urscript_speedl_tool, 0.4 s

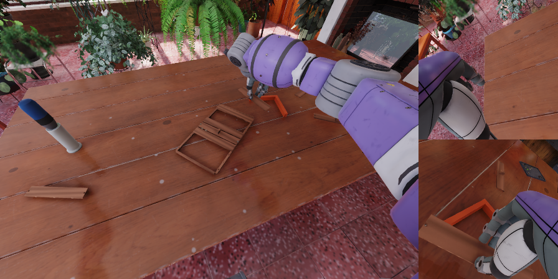R 182 395 563, 0 100 1, 89 0 46, 18, tips 16 32 124, 24 65 125, 7 65 126, -10 43 56. L -590 236 303, 2 100 0, 63 -1 -77, 72, tips 15 13 123, 15 -106 124, 6 -43 74, -10 -40 66. Base. Head -23 50. Camera 481, 0 77 64, 100 0 0

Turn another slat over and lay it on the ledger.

speedl(in_tool([0.000, 0.000, 0.000, 0.00, 0.00, 0.00]), a=5) # right
rq_move(247) # right
set_thumb([-0.002, -0.011, 0.003]) # right
set_index([0.002, 0.001, 0.002]) # right
set_middle([0.000, 0.000, 0.000]) # right
set_ring([0.000, 0.000, 0.000]) # right
speedl(in_tool([0.000, 0.000, 0.000, 0.00, 0.00, 0.00]), a=5) # left
rq_move(63) # left
set_thumb([0.000, 0.000, 0.000]) # left
set_index([0.000, 0.000, 0.000]) # left
set_middle([0.000, 0.000, 0.000]) # left
set_ring([0.000, 0.000, 0.000]) # left
set_base([-0.015, -0.105, -0.065])
set_head([0.00, 0.00])
